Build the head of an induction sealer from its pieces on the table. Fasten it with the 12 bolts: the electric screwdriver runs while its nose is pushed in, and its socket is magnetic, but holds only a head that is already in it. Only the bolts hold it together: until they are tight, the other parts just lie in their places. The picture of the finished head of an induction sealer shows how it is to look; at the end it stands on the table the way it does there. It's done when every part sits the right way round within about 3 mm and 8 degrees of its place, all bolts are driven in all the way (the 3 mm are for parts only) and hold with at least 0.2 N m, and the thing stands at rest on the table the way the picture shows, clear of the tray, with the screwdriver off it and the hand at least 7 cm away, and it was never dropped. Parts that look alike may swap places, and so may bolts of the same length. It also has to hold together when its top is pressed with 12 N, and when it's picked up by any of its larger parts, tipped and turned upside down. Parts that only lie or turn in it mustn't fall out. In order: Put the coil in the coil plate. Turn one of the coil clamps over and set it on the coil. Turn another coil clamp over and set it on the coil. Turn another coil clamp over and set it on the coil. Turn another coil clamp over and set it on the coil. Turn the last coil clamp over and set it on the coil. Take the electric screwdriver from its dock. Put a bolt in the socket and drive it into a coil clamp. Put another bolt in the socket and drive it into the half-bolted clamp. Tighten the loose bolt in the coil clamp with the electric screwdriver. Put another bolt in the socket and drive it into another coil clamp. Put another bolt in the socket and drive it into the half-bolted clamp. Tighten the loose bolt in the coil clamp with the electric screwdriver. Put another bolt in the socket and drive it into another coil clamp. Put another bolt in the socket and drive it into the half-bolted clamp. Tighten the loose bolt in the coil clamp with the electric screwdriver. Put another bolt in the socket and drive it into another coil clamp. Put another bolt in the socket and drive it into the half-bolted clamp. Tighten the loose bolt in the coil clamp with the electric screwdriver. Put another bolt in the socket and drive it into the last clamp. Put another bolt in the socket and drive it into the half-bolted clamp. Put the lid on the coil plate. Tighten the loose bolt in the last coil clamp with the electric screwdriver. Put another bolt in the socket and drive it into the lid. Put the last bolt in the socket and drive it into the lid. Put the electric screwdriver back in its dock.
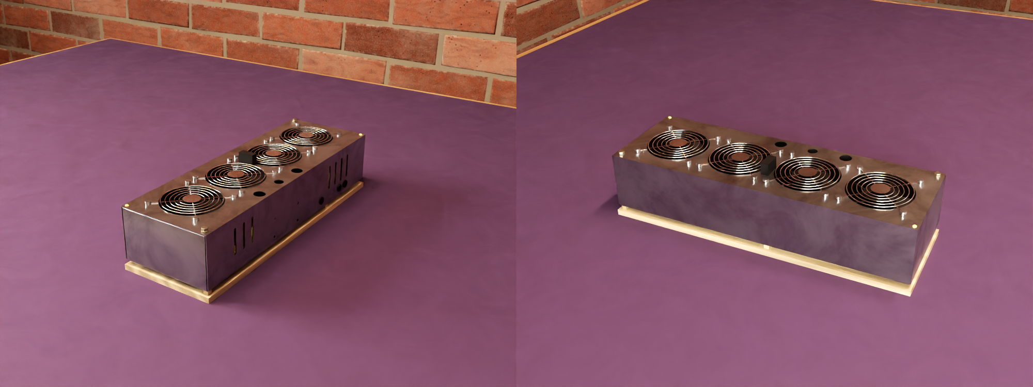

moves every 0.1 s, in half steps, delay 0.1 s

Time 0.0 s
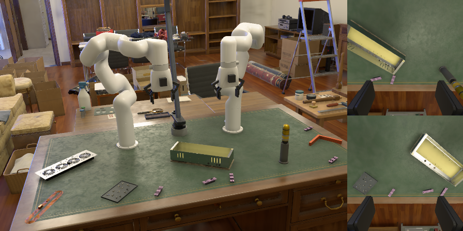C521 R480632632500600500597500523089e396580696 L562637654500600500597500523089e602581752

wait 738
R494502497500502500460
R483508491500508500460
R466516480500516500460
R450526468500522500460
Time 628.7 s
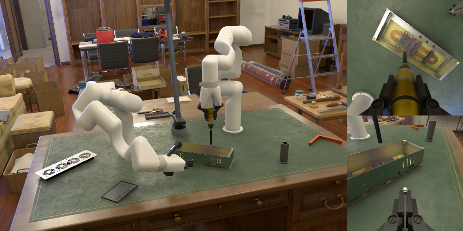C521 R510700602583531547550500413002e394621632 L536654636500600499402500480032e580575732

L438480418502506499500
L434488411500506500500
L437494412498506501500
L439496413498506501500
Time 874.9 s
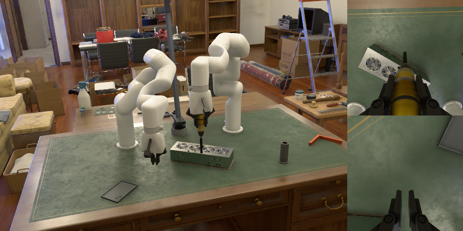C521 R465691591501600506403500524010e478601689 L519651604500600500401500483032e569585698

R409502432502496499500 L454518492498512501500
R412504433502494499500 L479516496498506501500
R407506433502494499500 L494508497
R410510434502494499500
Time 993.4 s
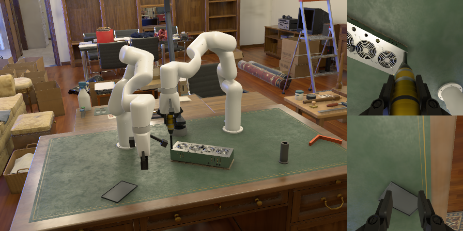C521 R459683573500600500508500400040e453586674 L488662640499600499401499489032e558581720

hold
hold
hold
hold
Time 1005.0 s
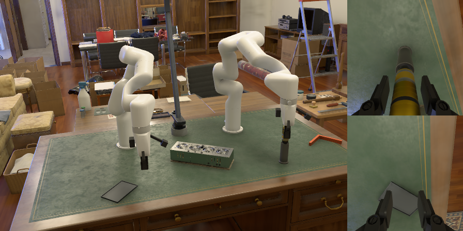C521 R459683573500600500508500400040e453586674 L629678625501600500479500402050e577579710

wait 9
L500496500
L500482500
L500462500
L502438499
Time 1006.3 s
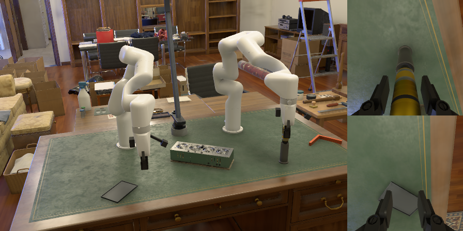C521 R459683573500600500508500400040e453586674 L629676625501600499479500402050e578578713

L500426500
L500426500
L499436503
L501452502
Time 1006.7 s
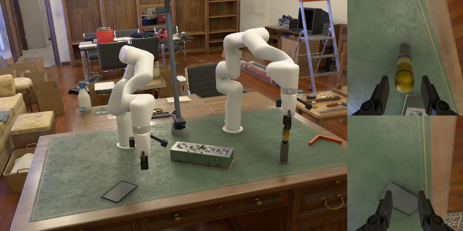C521 R459683573500600500508500400040e453586674 L629662625501600499480499402050e591576723

L499468503
hold
L501494502
hold
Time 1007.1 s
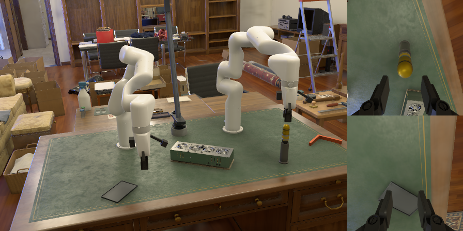C521 R459683573500600500508500400040e453586674 L629656625501600499480499402050e594577725

L499500498
hold
hold
hold
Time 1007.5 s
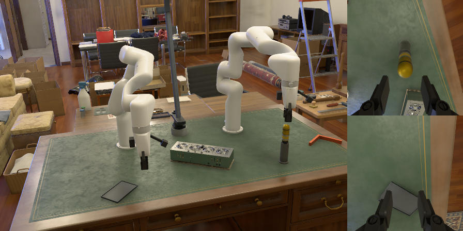C521 R459683573500600500508500400040e453586674 L629656625501600499479500402050e593577724

hold
hold
hold
hold
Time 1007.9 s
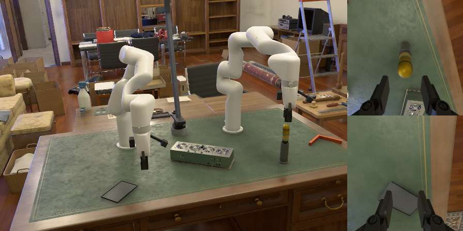C521 R459683573500600500508500400040e453586674 L629656625501600500479500402050e593577724

hold
hold
hold
hold
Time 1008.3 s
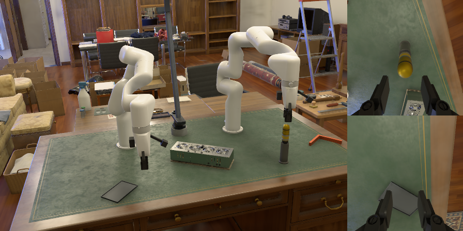C521 R459683573500600500508500400040e453586674 L629656625501600500479500402050e593577724

done
